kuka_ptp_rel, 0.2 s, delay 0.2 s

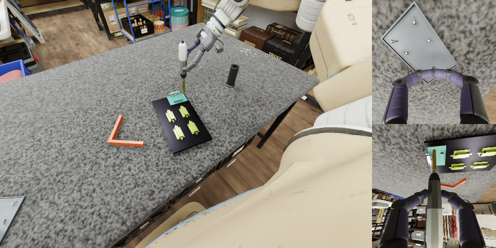R joints 115 52 -121 63 -52 51 -39, 525 -364 180, 25 62 -75, -92 38 1, 20, tips 0 -18 145, 0 19 146. L joints 98 50 -105 95 -78 2 155, 406 372 28, 1 0 -100, -93 -36 -1, 0, tips 0 7 129, 0 -6 130. Torso joints 409. Base. Head -37 52. Camera 91 -46 511, 49 -37 -79, -60 -80 0

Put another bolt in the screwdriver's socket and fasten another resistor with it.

R: PTP_REL {A1 -0.51, A2 0.11, A3 0.24, A4 0.16, A5 0.34, A6 -0.31, A7 0.07}
R: GRIP(5.1)
L: GRIP(0.1)
